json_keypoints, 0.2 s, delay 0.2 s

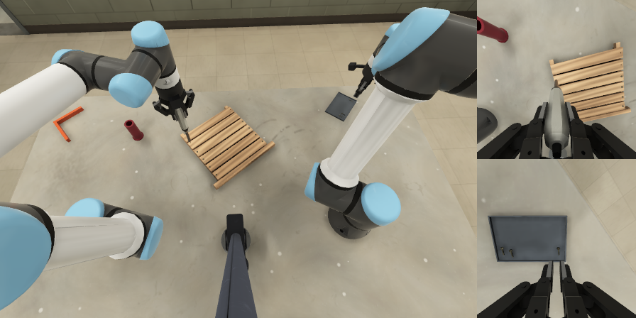R 602 -586 72, 0 1 -100, 77 -64 -1, 10. L 395 171 233, 0 -1 -100, 38 -93 1, 27. Camera -97 -3 844, 45 -2 -89, -5 -100 0
{"right": {"points": [601.5, -587.6, 191.5, 589.9, -576.4, 71.7, 613.1, -595.4, 71.4]}, "left": {"points": [394.8, 172.1, 352.6, 403.7, 149.7, 232.8, 386.1, 192.9, 232.5]}}

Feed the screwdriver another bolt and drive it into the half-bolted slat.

{"right": {"points": [603.2, -590.1, 176.0, 591.8, -580.1, 56.0, 614.9, -599.2, 56.0]}, "left": {"points": [394.9, 172.1, 353.4, 401.9, 154.2, 233.6, 388.0, 188.3, 233.3]}}
